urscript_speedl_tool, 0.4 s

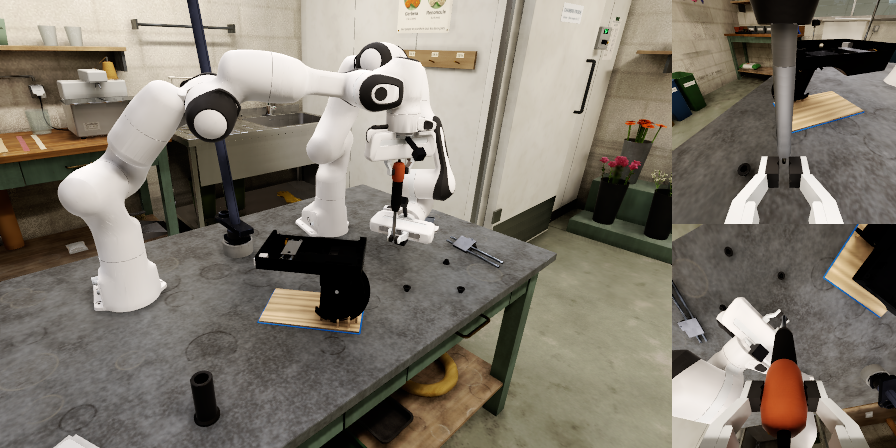R 179 308 1068, 0 100 0, -93 0 -36, 34. L 184 523 1077, -48 15 -86, -87 0 49, 8. Camera 649, 1 41 91, 100 -2 0

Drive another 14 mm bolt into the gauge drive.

speedl(in_tool([0.000, 0.002, -0.033, 0.00, 0.00, 0.00]), a=5) # right
rq_move(255) # right
speedl(in_tool([-0.008, 0.001, -0.051, 0.00, 0.00, 0.00]), a=5) # left
rq_move(226) # left
